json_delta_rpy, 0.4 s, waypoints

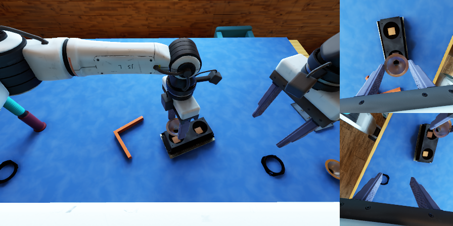R 341 -251 248, 1 0 -100, 93 37 0, 80. L 407 -23 138, -1 2 -100, -92 -38 0, 69. Base. Head 0 56. Camera 141 -1 605, 56 0 -83, 0 -100 0

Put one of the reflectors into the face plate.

{"right": {"position": {"x": 0.0, "y": 0.5, "z": 0.1}}, "left": {"position": {"x": 1.5, "y": -2.7, "z": -30.7}, "rotation": {"roll": -0.6, "pitch": -0.4, "yaw": 0.5}, "grip": 0.52}}
